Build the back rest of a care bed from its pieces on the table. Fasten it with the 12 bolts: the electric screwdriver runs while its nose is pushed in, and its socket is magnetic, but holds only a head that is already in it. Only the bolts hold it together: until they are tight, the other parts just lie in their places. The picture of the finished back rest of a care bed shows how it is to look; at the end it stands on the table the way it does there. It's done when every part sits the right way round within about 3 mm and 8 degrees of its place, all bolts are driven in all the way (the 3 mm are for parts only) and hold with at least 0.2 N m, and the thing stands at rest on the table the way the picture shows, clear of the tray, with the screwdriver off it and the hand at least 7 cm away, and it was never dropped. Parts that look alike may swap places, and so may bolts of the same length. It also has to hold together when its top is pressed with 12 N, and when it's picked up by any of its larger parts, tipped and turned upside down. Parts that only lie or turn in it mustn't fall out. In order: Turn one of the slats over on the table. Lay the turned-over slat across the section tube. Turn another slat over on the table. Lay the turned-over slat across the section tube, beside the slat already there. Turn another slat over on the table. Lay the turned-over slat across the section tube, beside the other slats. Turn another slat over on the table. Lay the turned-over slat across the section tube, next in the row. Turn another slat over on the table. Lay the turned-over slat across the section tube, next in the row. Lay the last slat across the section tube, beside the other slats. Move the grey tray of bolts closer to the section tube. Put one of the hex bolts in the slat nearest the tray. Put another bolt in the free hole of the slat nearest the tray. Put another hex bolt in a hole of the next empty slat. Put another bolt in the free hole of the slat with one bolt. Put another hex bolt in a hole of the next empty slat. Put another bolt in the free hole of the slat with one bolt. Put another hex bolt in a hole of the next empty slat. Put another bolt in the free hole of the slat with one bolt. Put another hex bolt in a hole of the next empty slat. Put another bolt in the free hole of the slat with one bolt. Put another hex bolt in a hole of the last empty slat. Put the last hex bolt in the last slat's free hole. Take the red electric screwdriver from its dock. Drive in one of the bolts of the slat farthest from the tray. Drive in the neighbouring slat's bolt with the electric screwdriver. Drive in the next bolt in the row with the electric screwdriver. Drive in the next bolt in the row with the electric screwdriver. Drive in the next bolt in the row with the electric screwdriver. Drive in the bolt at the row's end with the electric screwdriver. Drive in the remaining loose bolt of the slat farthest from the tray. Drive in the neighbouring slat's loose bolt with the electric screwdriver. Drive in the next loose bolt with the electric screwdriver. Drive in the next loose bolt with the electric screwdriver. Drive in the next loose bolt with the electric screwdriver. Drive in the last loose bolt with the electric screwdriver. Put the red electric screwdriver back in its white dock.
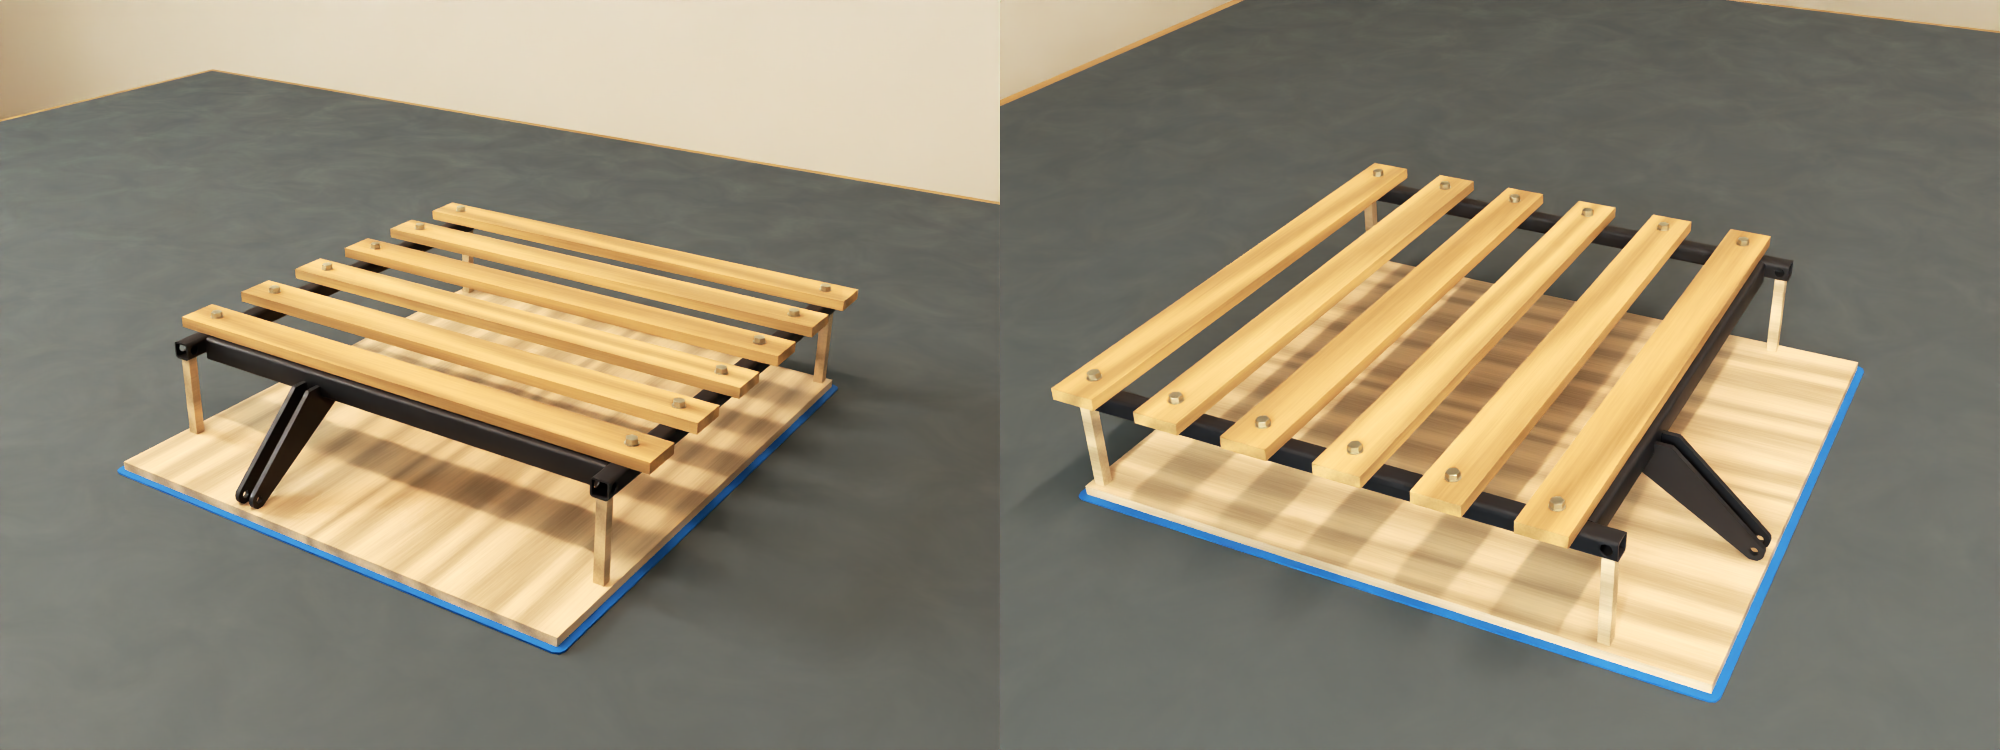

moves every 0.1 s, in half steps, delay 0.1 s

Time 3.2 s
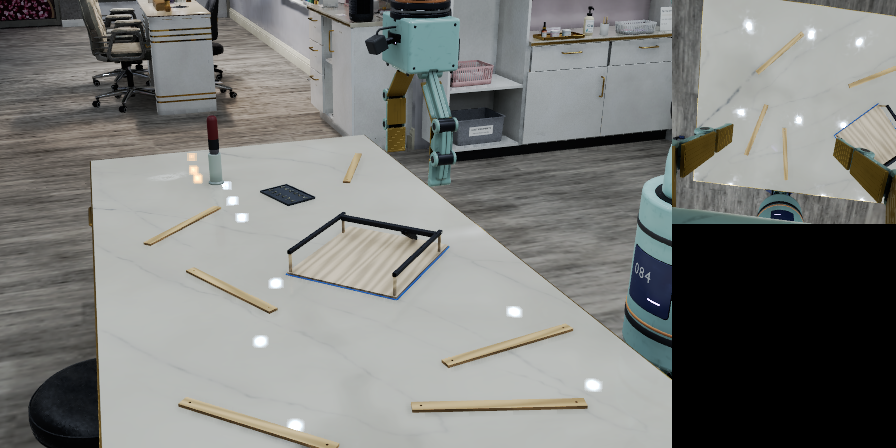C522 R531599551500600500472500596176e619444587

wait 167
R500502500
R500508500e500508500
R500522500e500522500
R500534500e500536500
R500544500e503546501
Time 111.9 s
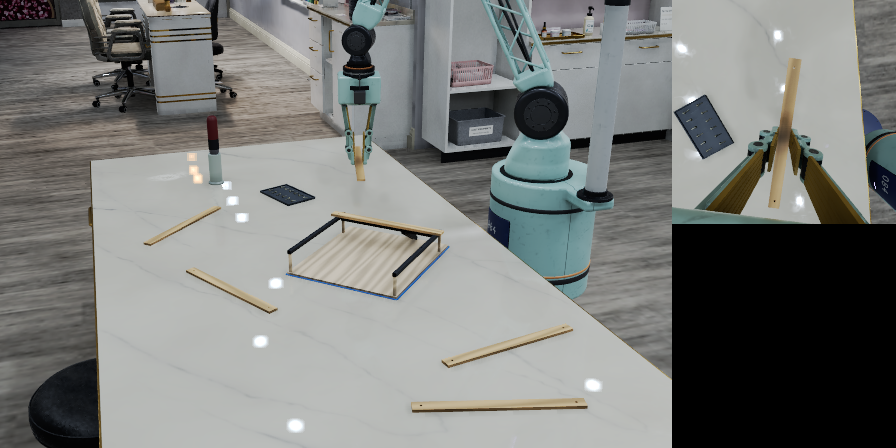C522 R514670795500600502600500505021e568481780

R512490393493474499500
R511488391495474498500
R509486392495474498500
R510486394493474499500
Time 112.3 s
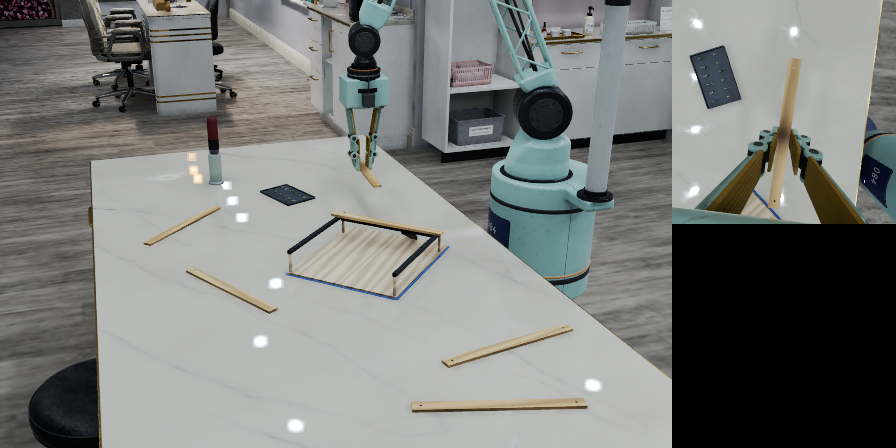C522 R516667772499600503597500526021e573478767

R512488398492472498500
R512490398492472498500
R510494401494474497500
R506496403495474498500
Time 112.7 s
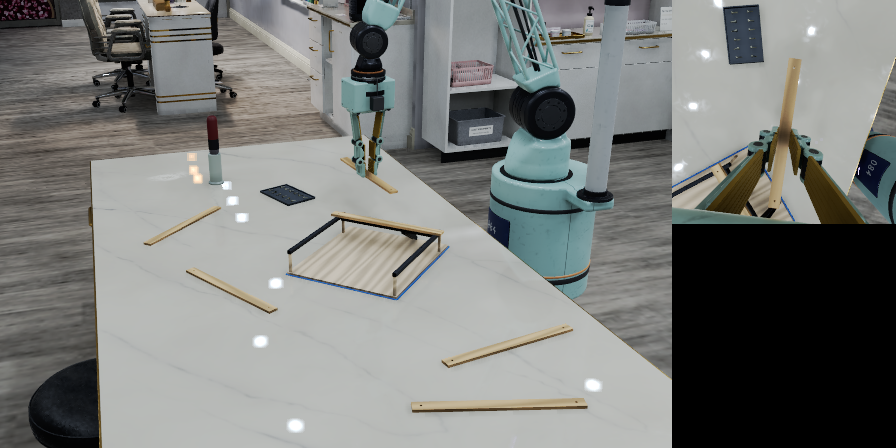C522 R518664749499600502589500545021e577477756

R504500400494474497500
R504500400494474497500
R504502400493472499500
R507502400493472499500
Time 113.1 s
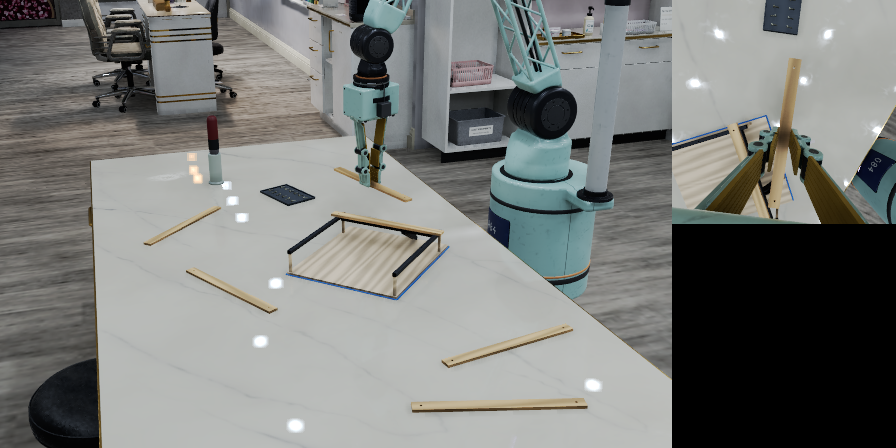C522 R519663727500600503578499562021e578478745

R509506399495474498500
R510510397494474497500
R507516396494474497500
R506522403495474498500
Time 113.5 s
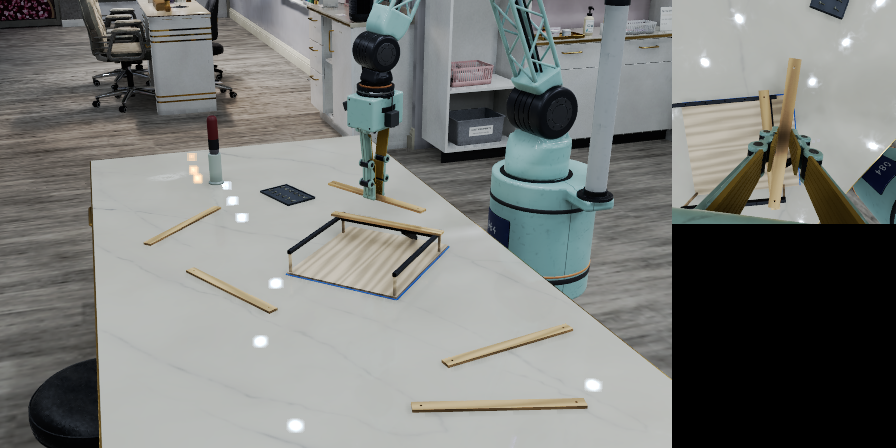C522 R521664705499600502564499577021e577480733

R503530414495476498500
R505532434493482499500
R503528460493488499500
R504518482
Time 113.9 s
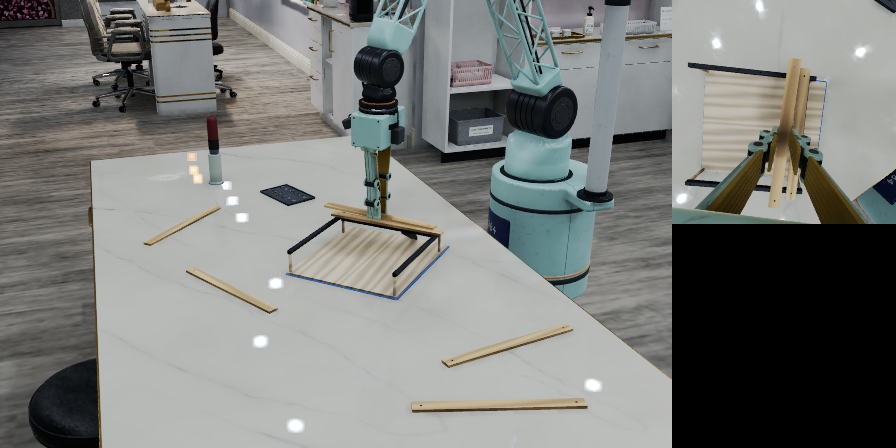C522 R522670686500600502549498587021e573485721

R501510493
hold
hold
hold
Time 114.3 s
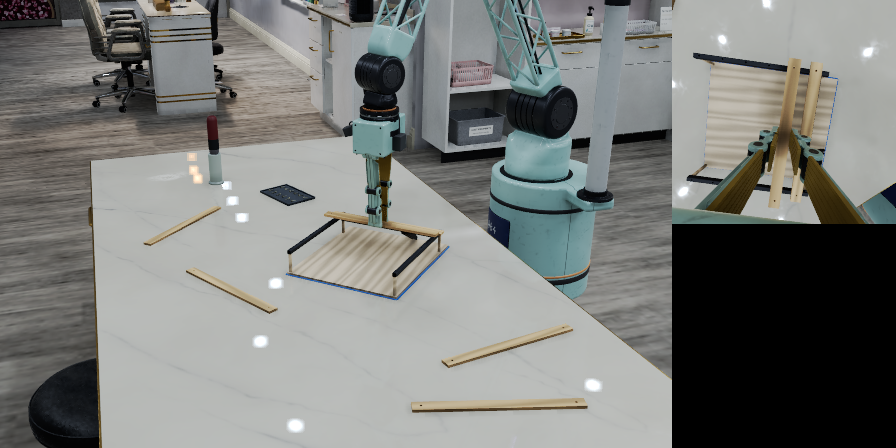C522 R523672684500600499547501588021e571486719

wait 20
R498504501
R498508501
R496512502
R496514502
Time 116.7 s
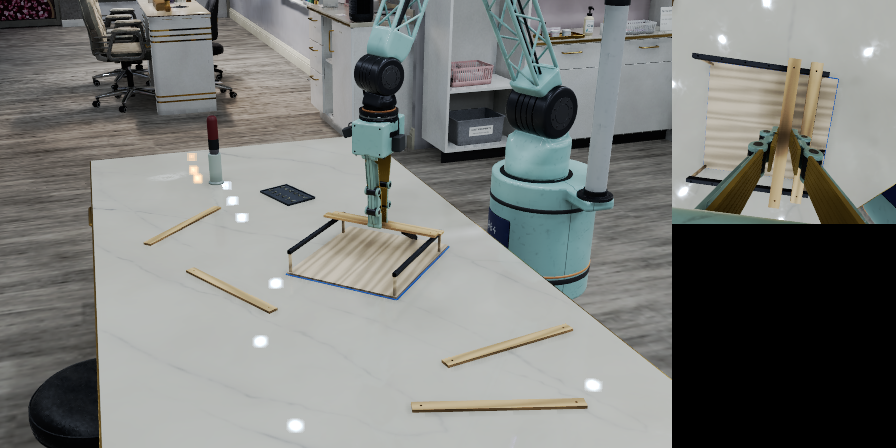C522 R522673684500600499547500588021e570486719

R496512502
R500506500
R500504500
R500504500
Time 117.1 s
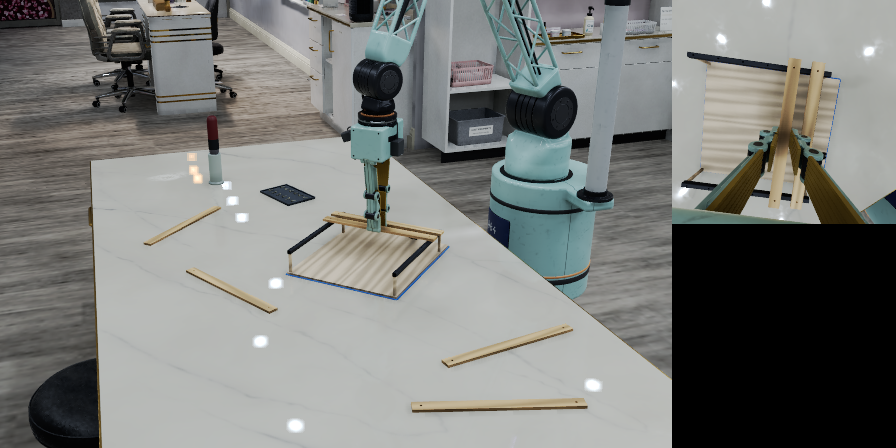C522 R522676684500600499547501588021e568488718

R500504500
hold
R500502500
hold
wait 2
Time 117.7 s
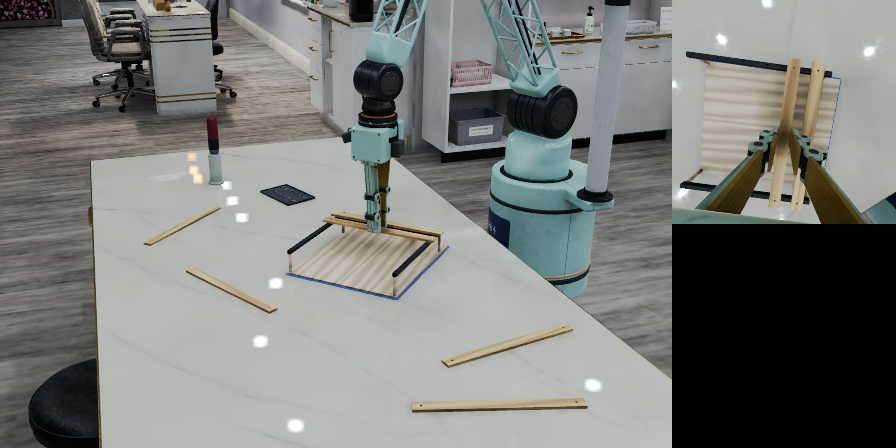C522 R522676684500600499547501588021e568488717

hold
hold
hold
hold
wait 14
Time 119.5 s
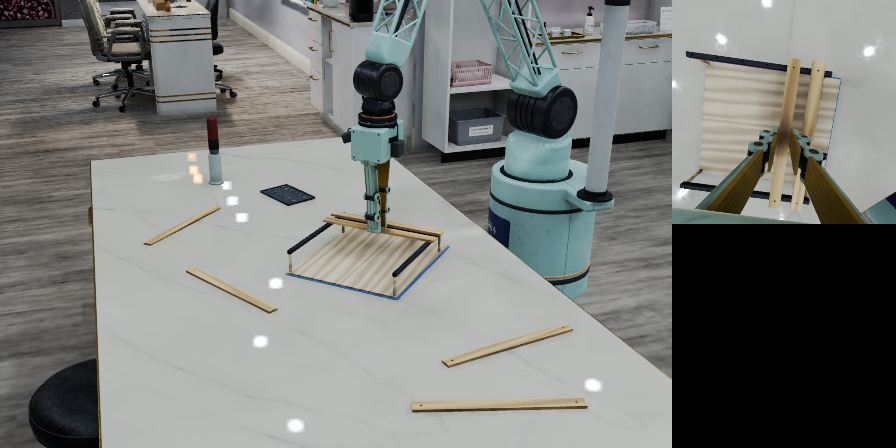C522 R522676684500600499547501588021e568488717

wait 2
R502500499
hold
R503498501
R501496502
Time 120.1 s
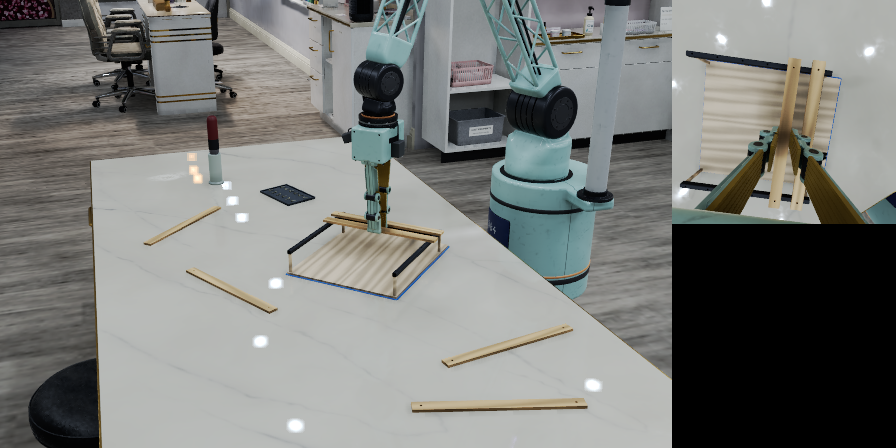C522 R522676684500600499547501588021e568488717

R500498500
R497502499
hold
R500502500
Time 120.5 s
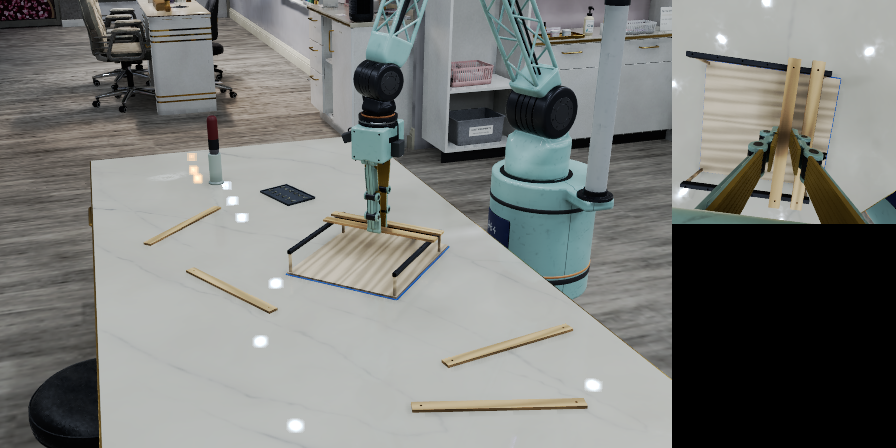C522 R522676684500600499547501588021e568488718

hold
hold
hold
hold
hold
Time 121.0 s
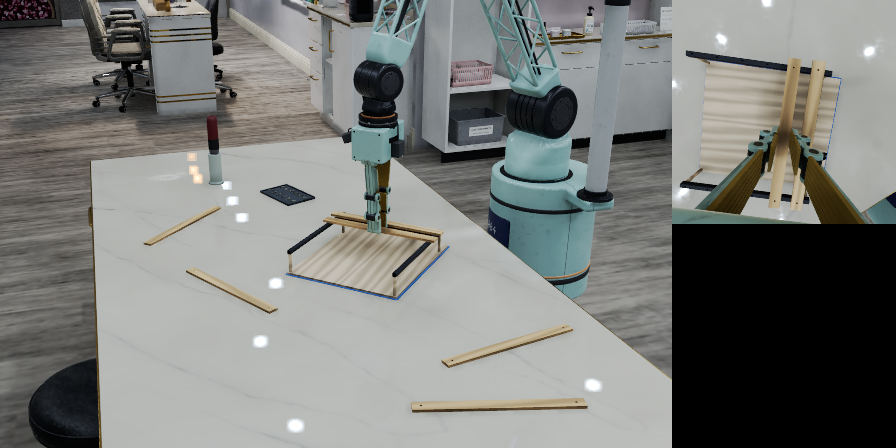C522 R522676684500600499547501588021e568488717

hold
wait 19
R501498502
hold
hold
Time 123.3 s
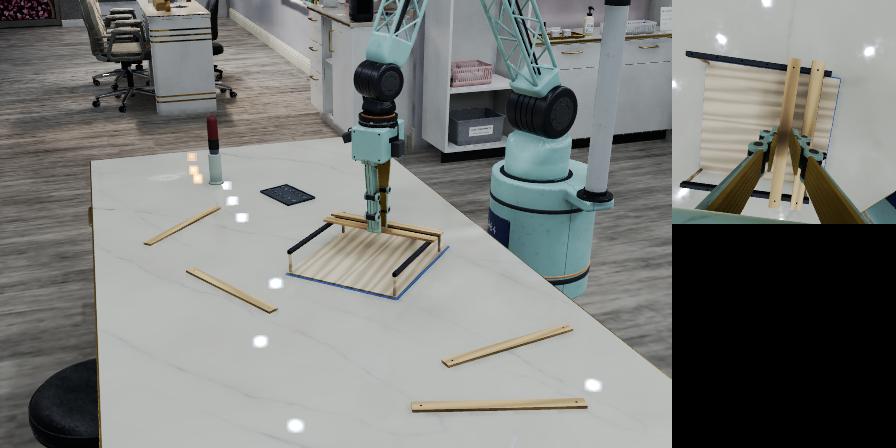C522 R522676684500600499547501588021e568488718

R499500498
R499502498
R499502498
R499502498
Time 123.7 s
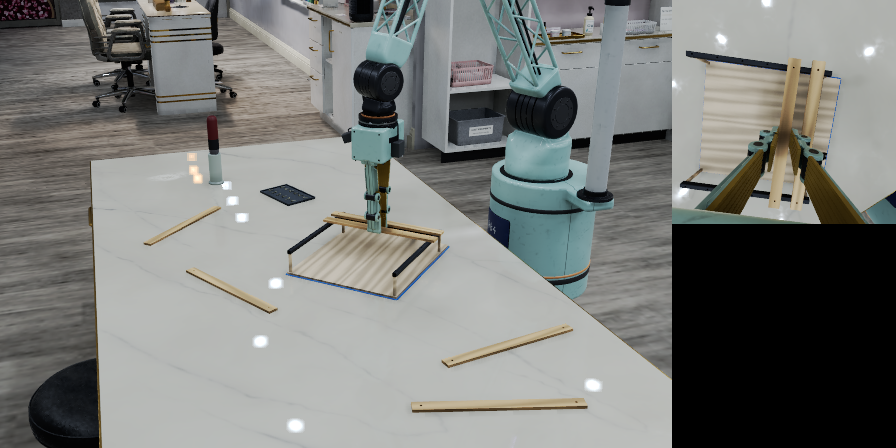C522 R522676684500600499547500588021e568488717

hold
hold
hold
hold
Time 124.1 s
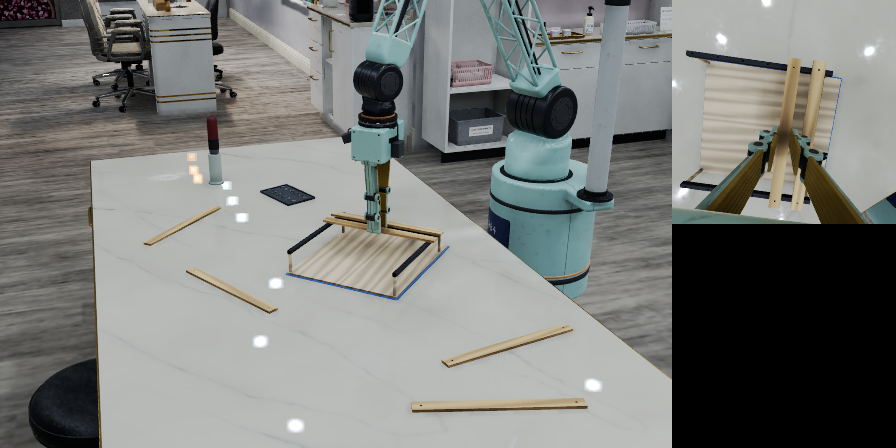C522 R522676684500600499547501588021e568488717

hold
hold
hold
hold
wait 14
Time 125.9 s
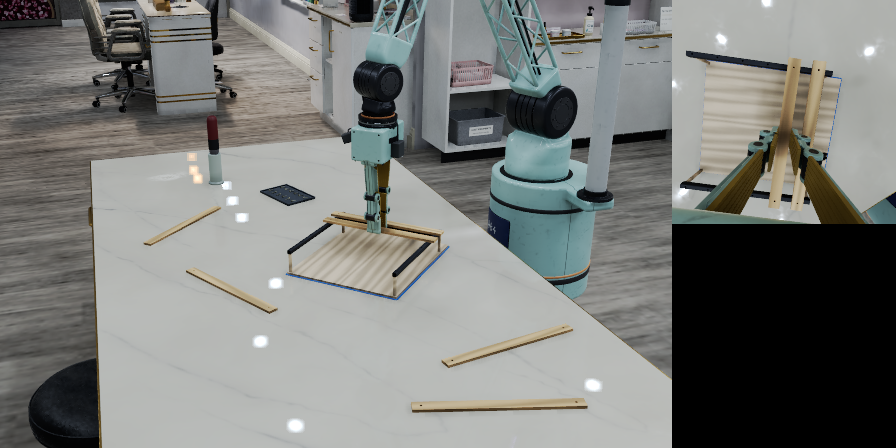C522 R522677684500600499547501588021e568488717

hold
hold
hold
hold
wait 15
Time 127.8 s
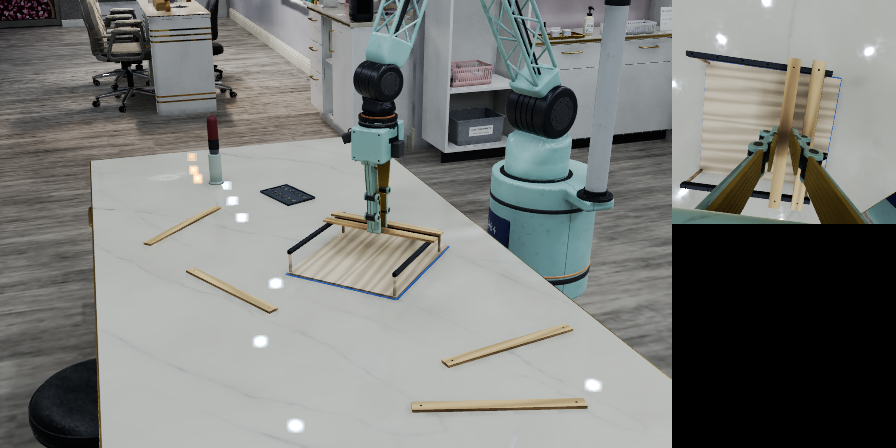C522 R522677684500600499547501588021e568488717

hold
hold
hold
hold
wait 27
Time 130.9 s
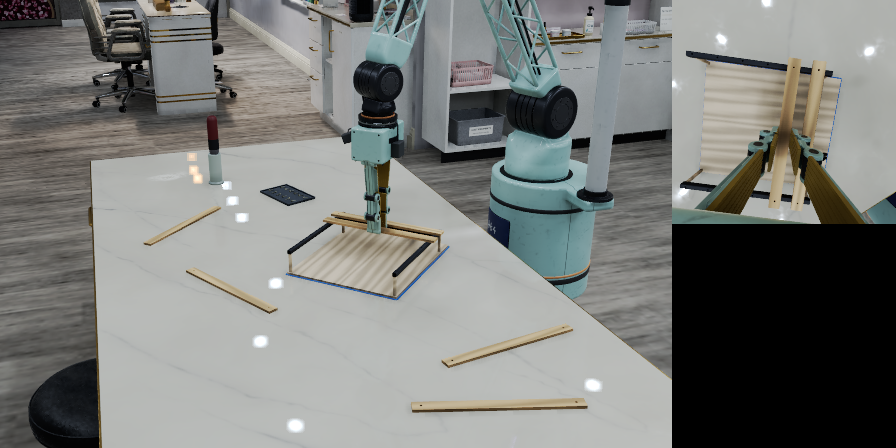C522 R522677684500600499547501588021e568488717

hold
hold
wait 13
R500500500500498500514
R500500500500498500511
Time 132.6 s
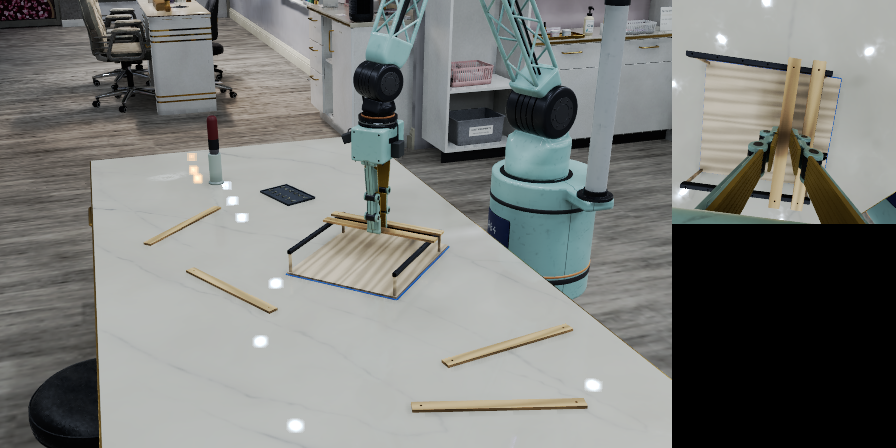C522 R522677684500600499547501588021e568488717

hold
hold
R500498500
R501490502
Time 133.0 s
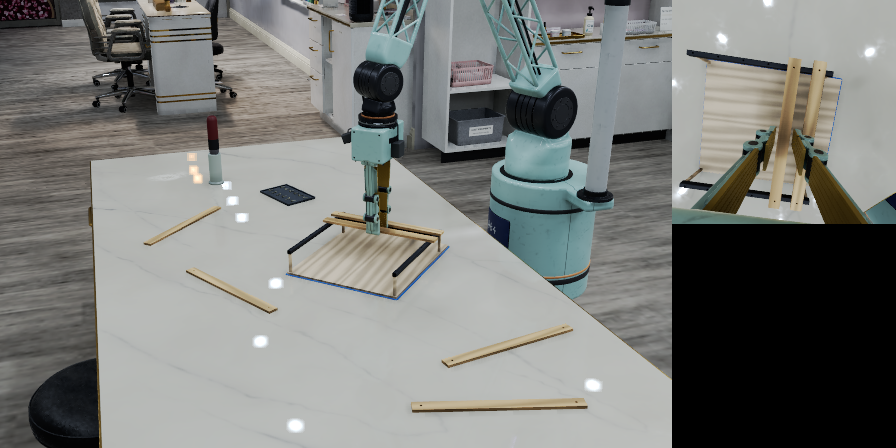C522 R522677684500600499546501589033e568488717

R494480506500498500500
R476468511500492500500
R455462518500484500515
R438462525500476500500
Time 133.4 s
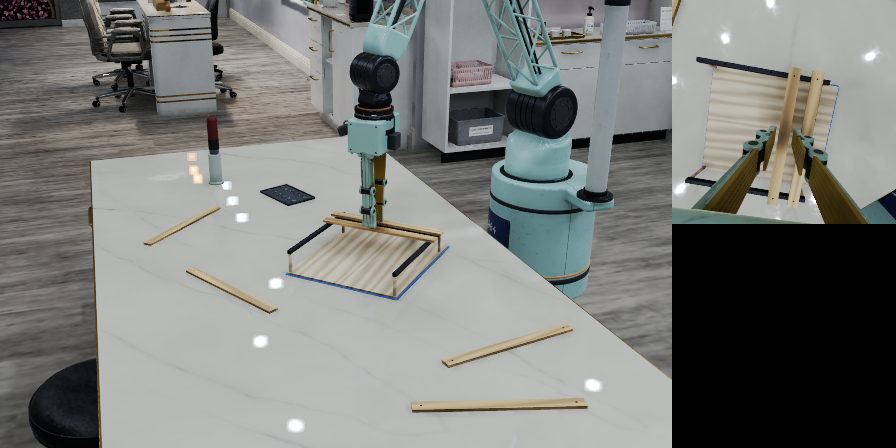C522 R518671686500600499542501591033e570486720

R424470528500470500500
R415482528502468499500
R411490528503470501500
R408494532502470504500
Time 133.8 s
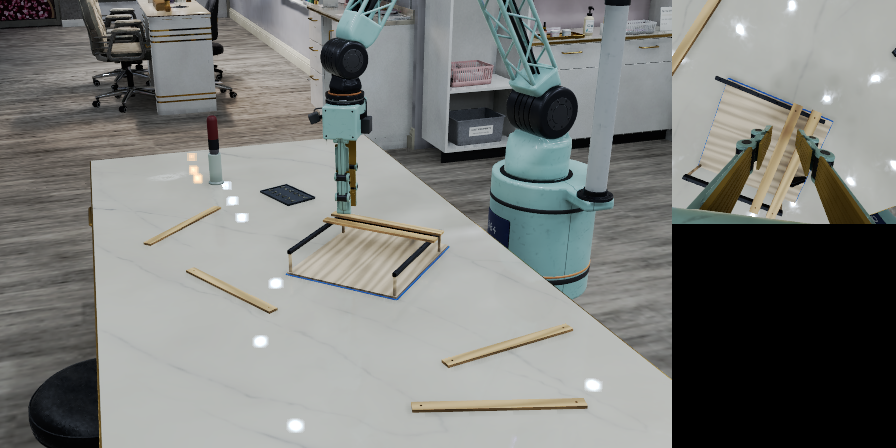C522 R501665692501600499521501598048e565486727

R407494535502470504500
R405496534502468504500
R405498531502468504500
R409498534502470504500
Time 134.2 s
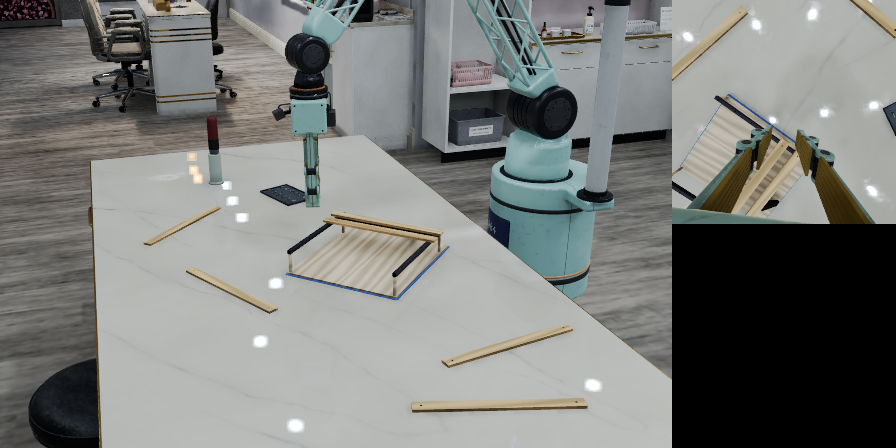C522 R481663700502600499496501600048e555491731

R410502536500470504500
R409504538500470504500
R407506538502470504500
R408508537502468504500
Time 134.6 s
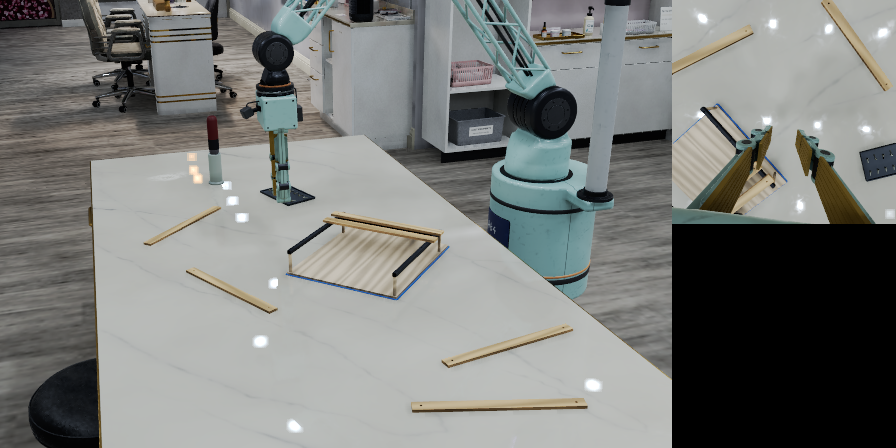C522 R461663708502600499473502596048e543498735

R413510536500468504500
R410512536501470506500
R405514534501470506500
R404516532502468504500
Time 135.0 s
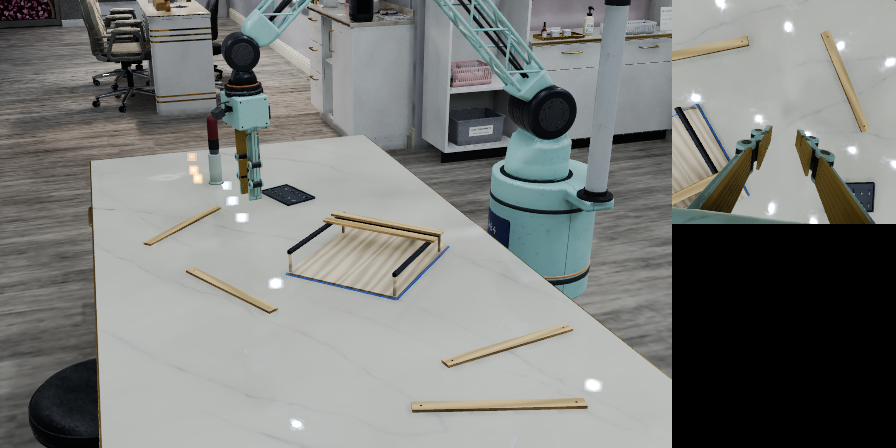C522 R441665716502600499451502587048e531506738

R405518534502470504500
R406524533500470504500
R407530535501468506500
R409534534501468506500
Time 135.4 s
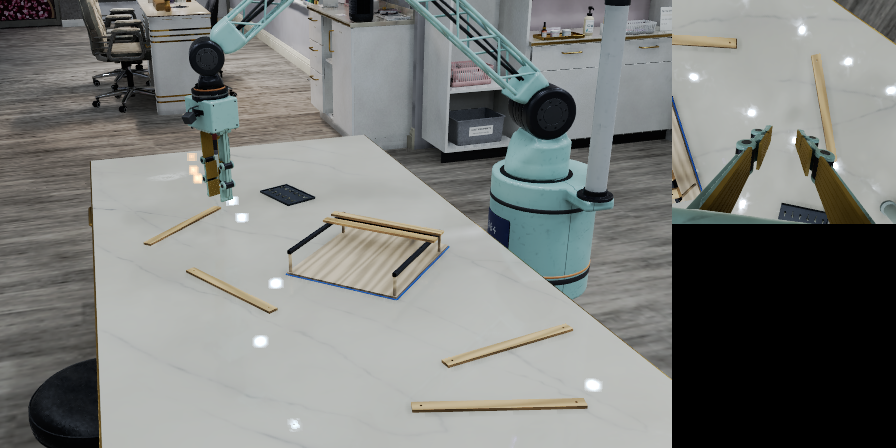C522 R420669724503600500431502572048e517519742

R413536532500470504500
R417538532500472504500
R428534523500474504500
R450526513501482506500
